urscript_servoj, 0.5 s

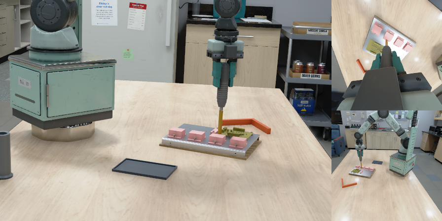R joints -42 39 -3 98 4 42 60, 389 295 201, -1 1 -100, -40 -91 0, 31. Camera 1439 -890 502, -71 66 -24, 67 74 4
servoj([-0.7342, 0.6878, -0.0602, 1.7180, 0.0743, 0.7366, 1.0493])
rq_move(171)

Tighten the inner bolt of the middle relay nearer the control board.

servoj([-0.7340, 0.6953, -0.0598, 1.7199, 0.0747, 0.7267, 1.0489])
rq_move(255)
